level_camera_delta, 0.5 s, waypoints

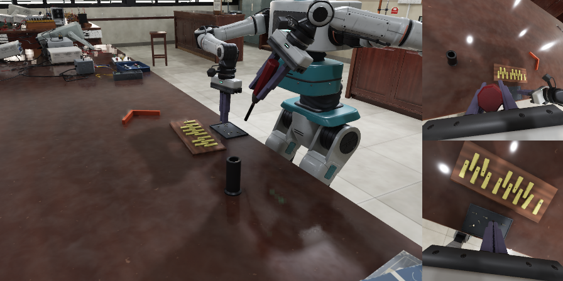R 50 444 1205, -4 100 -3, -63 0 78, 2. L 135 251 926, -53 82 21, -45 -48 75, 33. Base. Camera 489, 0 40 91, 100 0 0

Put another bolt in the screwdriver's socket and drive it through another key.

R500491498495428503498 L499499505500500500467 B500500500
